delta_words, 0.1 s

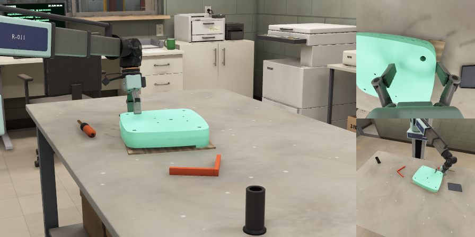R -158 405 1765, 7 98 -21, -30 22 93, 91. Base. Camera 473, 0 23 97, 100 1 0

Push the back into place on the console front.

R up 1 near 3 tipaway 0 close 1
